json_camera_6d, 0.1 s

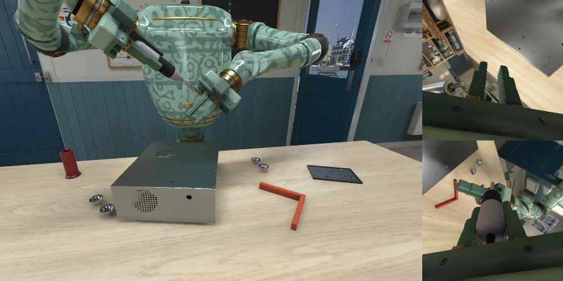R -123 -183 441, 64 37 68, -2 -87 49, 31. L -44 -60 505, -67 71 -23, 72 69 0, 18. Base. Camera 364, -1 -94 -35
{"right": {"position": [-0.123, -0.183, 0.441], "rotation": [-0.769, 0.325, 0.551, -0.018, -0.871, 0.490], "gripper": 0.031}, "left": {"position": [-0.044, -0.060, 0.505], "rotation": [-0.154, 0.166, 0.974, 0.725, 0.689, -0.003], "gripper": 0.018}, "base": [0.000, 0.000, 0.000]}

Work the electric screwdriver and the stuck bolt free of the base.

{"right": {"position": [-0.123, -0.184, 0.441], "rotation": [-0.768, 0.326, 0.551, -0.019, -0.872, 0.489], "gripper": 0.000}, "left": {"position": [-0.044, -0.060, 0.506], "rotation": [-0.154, 0.166, 0.974, 0.725, 0.689, -0.003], "gripper": 0.018}, "base": [0.000, 0.000, 0.000]}
